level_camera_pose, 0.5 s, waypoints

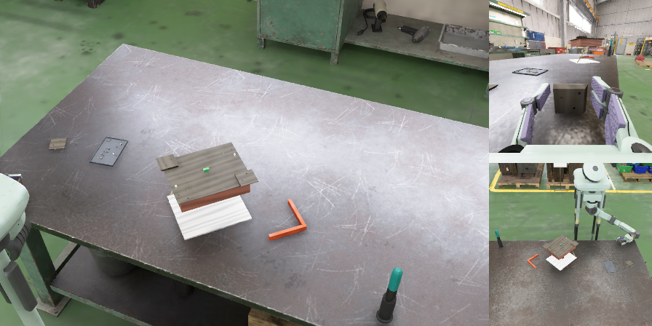R -824 1397 1368, 100 2 7, 7 0 -100, 70. Base. Camera 1448, -1 69 73, 100 1 0
R294849592600502507507500400070 B500500500

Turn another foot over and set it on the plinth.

R296850592584554506507500400070
